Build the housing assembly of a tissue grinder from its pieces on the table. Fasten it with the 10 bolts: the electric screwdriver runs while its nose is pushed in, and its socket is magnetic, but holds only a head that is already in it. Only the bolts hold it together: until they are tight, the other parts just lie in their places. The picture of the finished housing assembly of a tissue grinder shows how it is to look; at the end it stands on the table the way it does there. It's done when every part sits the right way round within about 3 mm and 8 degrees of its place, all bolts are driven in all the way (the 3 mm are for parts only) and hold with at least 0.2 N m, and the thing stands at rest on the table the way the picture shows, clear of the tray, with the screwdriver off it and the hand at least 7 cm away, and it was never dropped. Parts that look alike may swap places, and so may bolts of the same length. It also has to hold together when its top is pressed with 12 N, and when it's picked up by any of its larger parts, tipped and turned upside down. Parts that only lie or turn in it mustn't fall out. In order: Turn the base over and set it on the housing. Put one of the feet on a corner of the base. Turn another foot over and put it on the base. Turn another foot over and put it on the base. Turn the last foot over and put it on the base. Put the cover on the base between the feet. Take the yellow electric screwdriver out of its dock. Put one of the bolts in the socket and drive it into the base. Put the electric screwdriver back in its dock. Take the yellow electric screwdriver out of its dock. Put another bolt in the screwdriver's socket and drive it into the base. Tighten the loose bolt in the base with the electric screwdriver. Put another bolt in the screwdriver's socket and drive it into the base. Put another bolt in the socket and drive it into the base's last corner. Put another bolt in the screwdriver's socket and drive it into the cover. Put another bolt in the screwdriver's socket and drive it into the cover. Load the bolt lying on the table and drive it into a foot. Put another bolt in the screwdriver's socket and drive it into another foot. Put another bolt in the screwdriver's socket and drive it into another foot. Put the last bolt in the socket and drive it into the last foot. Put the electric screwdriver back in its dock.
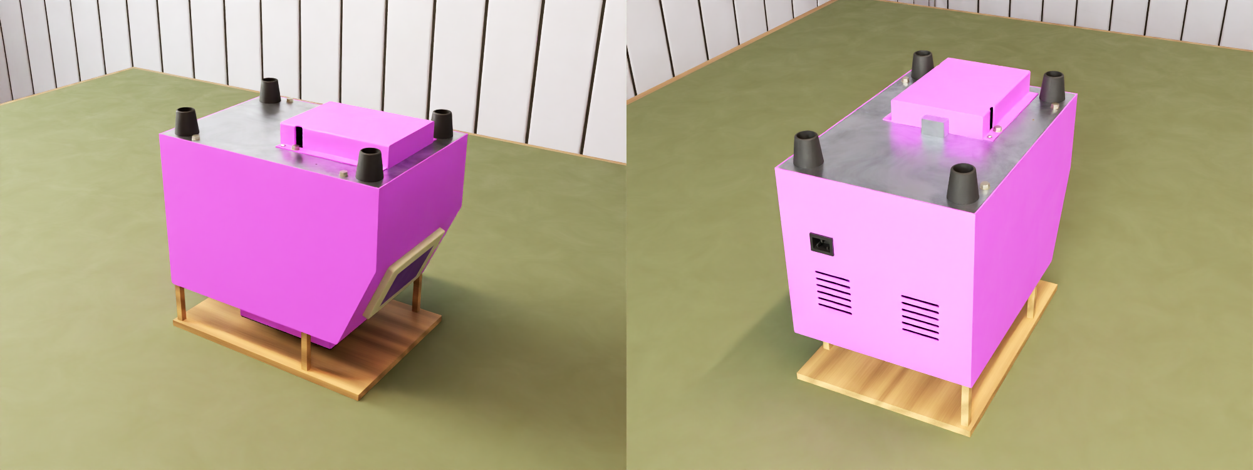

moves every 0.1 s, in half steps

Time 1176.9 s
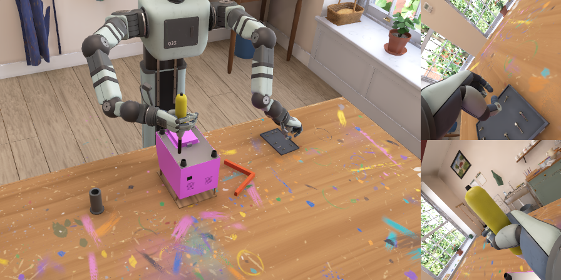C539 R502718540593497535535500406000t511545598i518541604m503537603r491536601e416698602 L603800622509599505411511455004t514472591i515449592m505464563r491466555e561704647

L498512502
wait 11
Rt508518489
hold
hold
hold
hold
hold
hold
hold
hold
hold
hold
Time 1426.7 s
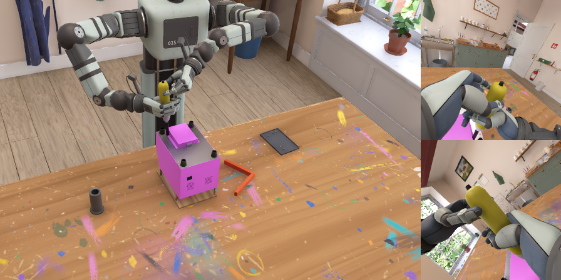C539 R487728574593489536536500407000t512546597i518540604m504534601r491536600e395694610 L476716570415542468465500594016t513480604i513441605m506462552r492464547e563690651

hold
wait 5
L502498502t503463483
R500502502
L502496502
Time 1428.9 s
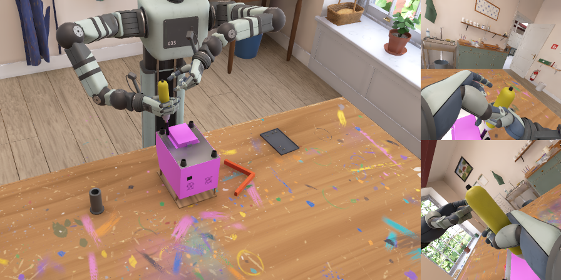C539 R487727574593488535535500406000t512546597i518540604m504534601r490536600e394693611 L485710573415542468465500594035t513493604i512427606m506464560r492466553e569688655

L565466527m500499503r500501504
L559472524i500501500
L544476519i500501500
L524488514
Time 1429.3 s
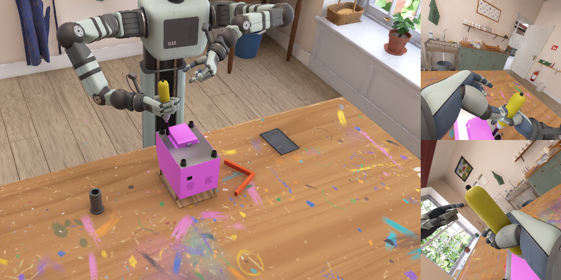C539 R487727574593488535535500406000t512546597i518540604m504534601r490536600e394694611 L496704577415542468465500594035t513493604i512428606m506463562r492466555e578686664

L509494505
hold
hold
hold
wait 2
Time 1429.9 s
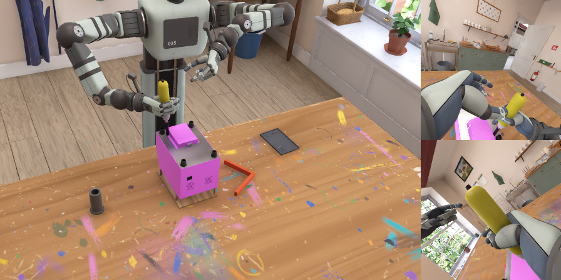C539 R487727574593488535535500406000t512546597i518539604m504534601r490536600e394694611 L496704577415542468465500594035t513493604i512428606m506463562r492466555e579686664

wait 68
Rt505517489
hold
hold
hold
Rt505517490
hold
hold
hold
hold
hold
hold
hold
hold
hold
R498496502
R496492500
R496488502
R496484502
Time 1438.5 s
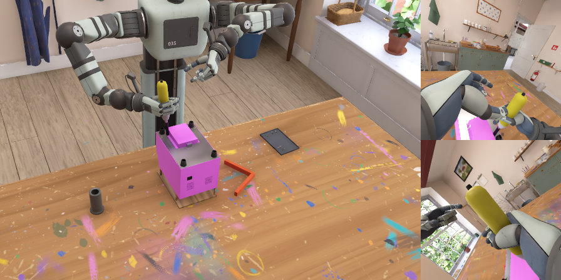C539 R486727573593488535535501406000t512546597i518539604m504534601r490536600e394693611 L497704577415542468465500594035t513493604i512428606m506463562r492466555e579686664

R498482504
hold
hold
hold
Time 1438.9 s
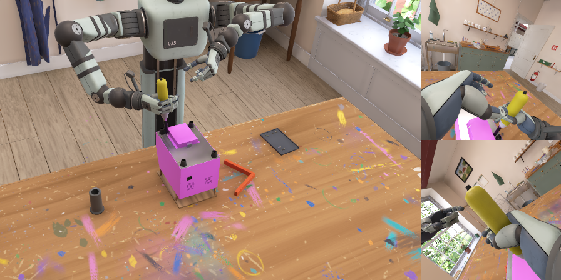C539 R486725573593488535535500406000t512546597i518539604m504534601r490536600e393693612 L496704577415542468465500594035t513493604i512428606m506463562r492466555e579686664

hold
hold
R500496504
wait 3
Lt500501500i500498500
Lt500506501i500493500
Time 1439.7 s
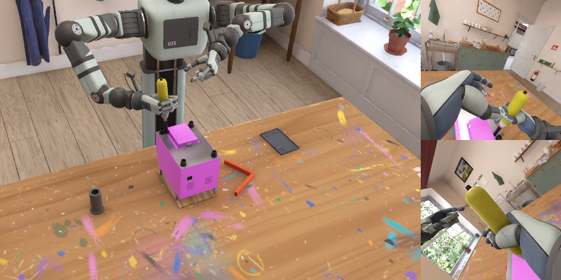C539 R486725573593488535535500406000t512546597i518539604m504534601r490536600e393692612 L496704577415542468465500594035t513493604i512428606m506463562r492466555e579686664

Lt500512500i500487499
Lt500514499i500486498
Lt500511498
hold
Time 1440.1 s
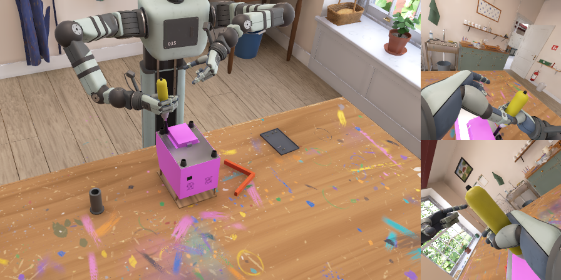C539 R486725573593488535535500406000t512546597i518539604m504534601r490536600e393692612 L496704577415542468465500594057t512508604i512413604m506463562r492466555e579686664

hold
Lt500501500
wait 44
Ri498483491
hold
hold
hold
hold
hold
hold
hold
Ri498482490
hold
hold
hold
hold
hold
hold
hold
hold
hold
hold
hold
hold
hold
hold
hold
hold
hold
hold
hold
hold
hold
hold
hold
hold
hold
hold
hold
hold
hold
hold
hold
hold
hold
hold
hold
hold
hold
hold
hold
hold
Rr500499499
hold
hold
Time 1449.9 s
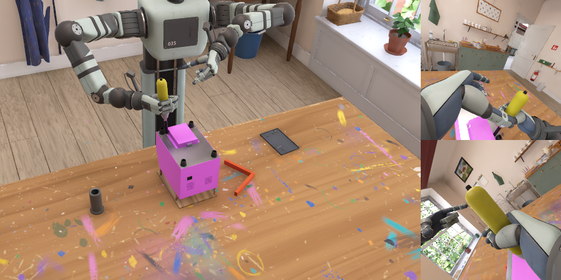C539 R486725573593488535535500406000t512546597i518539604m504534601r490537601e393692612 L496704577415542468465500594060t512510603i512412604m506463562r492466555e579686664

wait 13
Rr500500501
hold
Rr500499500
Rr501497499
hold
hold
hold
hold
hold
hold
hold
hold
hold
hold
Rr500498498
hold
hold
Rr500500501
Rr500500501
hold
Rr501497498
hold
hold
Rr500499500 Lt500498501i500501501
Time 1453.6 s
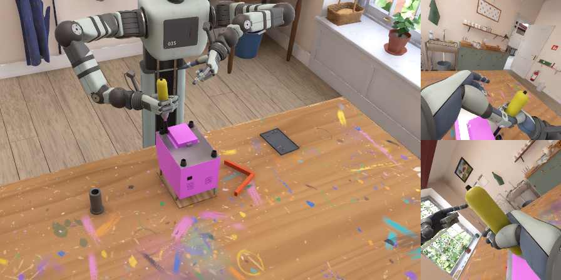C539 R486725573593488535535500406000t512546597i518539604m504534601r490535600e393692612 L496704577415542468465500594060t512510603i512412604m506463562r492466555e579686664

R502494504 L505504508500496498500t500492501i500509499
R502492504 L511510513502490496500t500489497i500513495
R500486504r501498499 L523522524505482491500t500489494i500513490
R500480504 L536536534509472487500i501510488
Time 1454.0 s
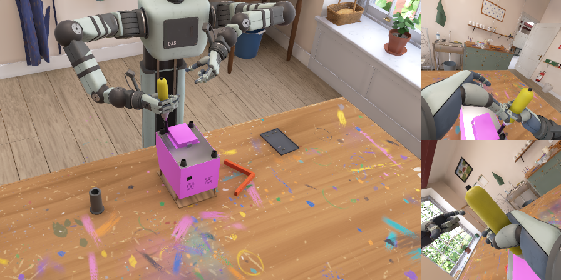C539 R486724573593488535535500406000t512546597i518539604m504534601r490536601e393692612 L499707579419546463458499591042t512499602i512426599m506463562r492466555e579685666

R500476504 L547548543512462485500i501509492
R500476504 L556558550514454480500i501509496
R500476504r500499499 L560564552518450480500t500504490i501509499e462462488
R500478504 L560566552520450480500t499500488i501510500e442448482
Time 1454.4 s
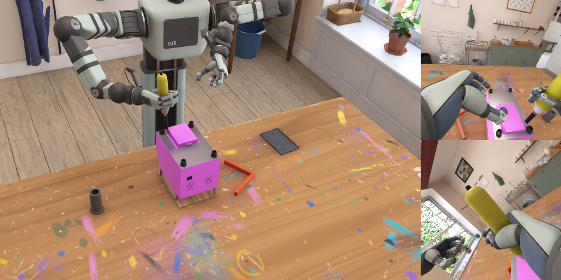C539 R486720573593488535535500406000t512546597i518539604m504534601r491536600e392689614 L511720588440560446432498573032t513495599i514438591m506463562r492466555e575677667

R500480502 L558566552520450482500t500495491i501511501e420430486
R500486502 L560566552523448485500t500491494i500504500e402426488
R500492504 L562566550525448487500t501490497i501504500e398438489
L564566549525448489500t501490499e400454489
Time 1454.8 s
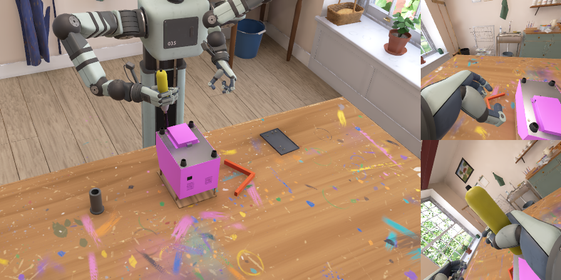C539 R486717573593487535535500406000t512546597i518539604m504534601r491536600e391688615 L524735598469574440410497543019t513486591i515446591m506463562r492466555e557663664

L564566549525448491500t501489500e408472488
L562566550527448493500t501490500i500501500e418486485
L561566548528448497500t500499499i500503499e430496483
L563566547526450499500t500495497i501510495m500500498r500500498e457514476
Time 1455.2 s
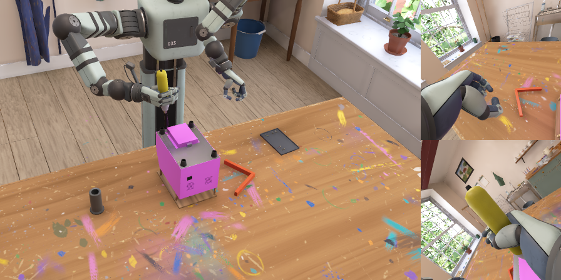C539 R486717573593488535535500406000t512546597i518539604m504534601r491536600e391688615 L539750608494586449400496505007t514476590i515449591m506463562r492466556e539658662

L565566545526450503500t501487494i503516491m500500497
L565566545527450505500t502483492i503515490r500500497
L567566545525450507500t502488495i501506497m500500497
Rr500500501 L567566545523450510500t500504503i498490505m499501503r500500502
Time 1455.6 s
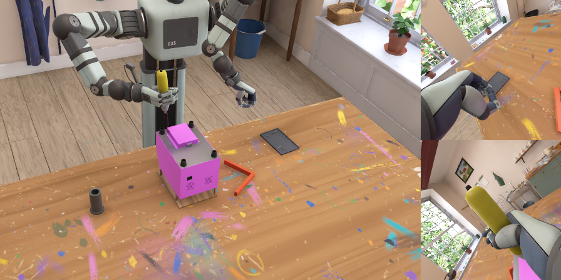C539 R486717573593488535535500406000t512546597i518539604m504534601r491536600e391688615 L553765618507594467406495467000t515468587i517459587m506463559r492466553e542667655

L567566547524450514500t500505504i498490505m499500504
Rr500499500 L567568547522450516500
Rr500497498 L565568545520450516500
L563568543518452516500
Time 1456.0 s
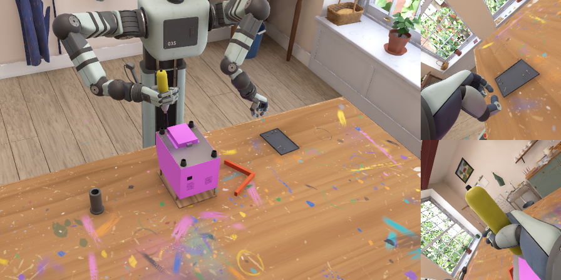C539 R486717573593488535535500406000t512546597i518539604m504534601r490537601e391688615 L568780628505599486425494434003t515472590i515449592m505463562r492466555e554679651

L555566540514460517500
Rr501499500 L544566533511468513500
L531562523507478507500
L515556512502488504500
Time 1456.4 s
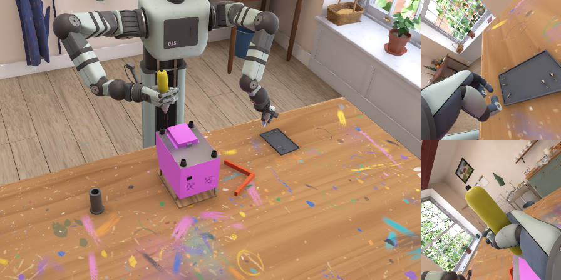C539 R486717573593488535535500406000t512546597i518539604m504534601r490536600e391688615 L577795635498600495445495417004t515473591i515449592m505463562r492466555e563692650

L507540507500494502500
L502526504
Rr500498499 L500514502
hold
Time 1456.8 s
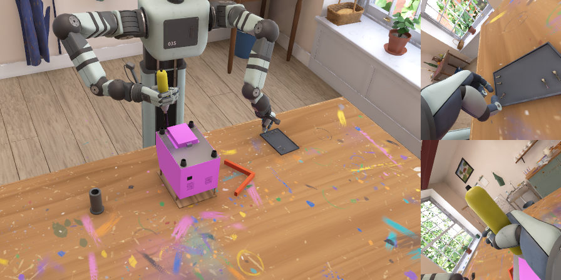C539 R486717573593488535535500406000t512546597i518539604m504534601r490536601e391688615 L578802635497600496447495415004t515473591i515449592m505463562r492466555e564697649

hold
hold
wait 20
L500502504
L502510504
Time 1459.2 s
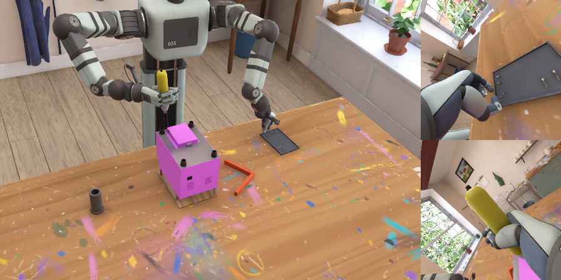C539 R486717573593488535535500406000t512546597i518539604m504534601r490536600e391688615 L578802635497600495447495415004t515473591i515449592m505463562r492466555e564697649

L502520504
L502530504
L502530504
L502526504
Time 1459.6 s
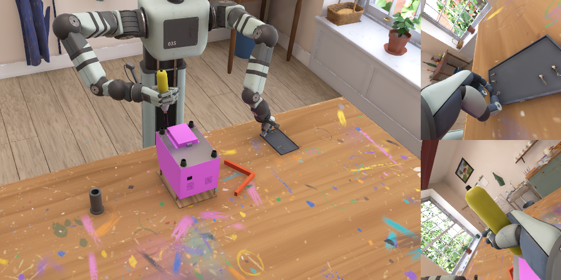C539 R486717573593488535535500406000t512546597i518539604m504534601r490536600e391688615 L578808635497600496447495415004t515473591i515449592m505463562r492466555e563702648

L500518502
L500510504
hold
hold
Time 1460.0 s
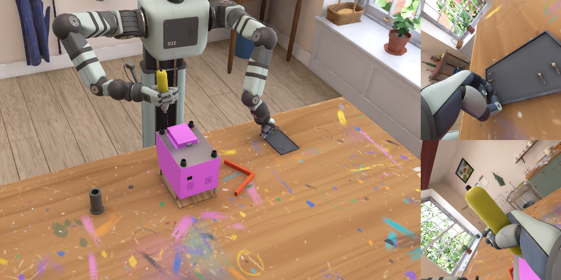C539 R486717573593488535535500406000t512546597i518539604m504534601r490536600e391688615 L578810636498600495447495415003t515472591i515450591m505463562r492466555e563704648

Li499499501
Li499498501
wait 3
Li499498502
hold
hold
Lt499501500i499497502
hold
hold
Lt500501501
Li499497503
hold
R502496504 Lt500499501i499499502
R509494505 Lt500498499i500501500
R515492506 Lt501495498i501504499m500500498r500500499
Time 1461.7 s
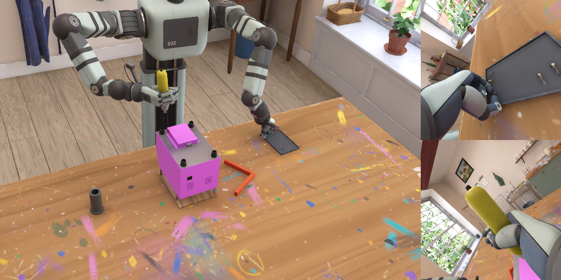C539 R486717573593488535535500406000t512546597i518539604m504534601r490536600e391687615 L578810635498600495447495415003t514472591i515450591m505463562r492466555e563704648

R527488509 Lt501494497i501506498m500500497r500500497
R538484514498500502500r501498499 Li501505498
R546480515498500504500 Lt500496499i500503499m500500497r500500498
R492500501500500500500 L500498502500500500500i500502500r500500498
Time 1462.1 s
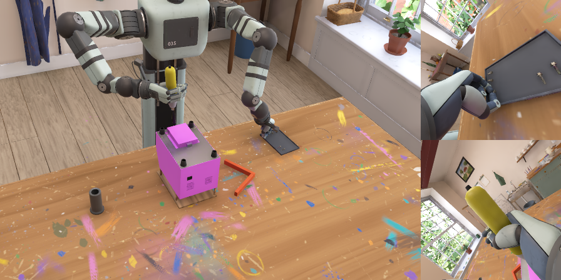C539 R494714575593489535535500406000t512546597i518539604m504534601r491536600e395685613 L578810636497600496447495415000t515467588i516454589m505463559r492466552e563704648

Lm500500497r500500498
Lt500496499i500503500r500500498
Rr500499499 Lm500500497r500500498
L502500504i501504498r500500498
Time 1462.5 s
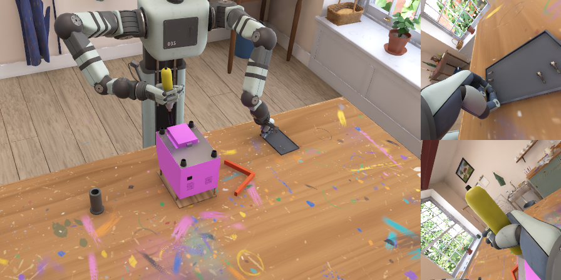C539 R490716574593487535535500406000t512546597i518539604m504534601r491536600e393686614 L578810635498600496447495415000t515466589i516455591m505463556r492466550e563704648

Lt500499500i500502500m500500498r500499498
Lt500502501i500499501r500499499
Lm500500503r500499502
Lm500500505r500500504
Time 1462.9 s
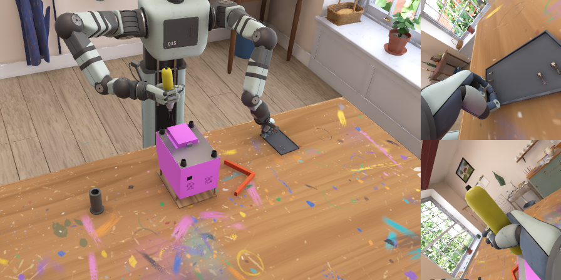C539 R490716574593487535535500406000t512546597i518539604m504534601r491536600e393686614 L578810636498600496447495415000t515467590i516455591m505463555r492465549e563704648

Rr499500500 Li500498501m500500505r500501504
Lm500500504r500501503
Lr500500502
R507494505498500502500r501498500 L502502504t500501500i499497501m500500502r500500503
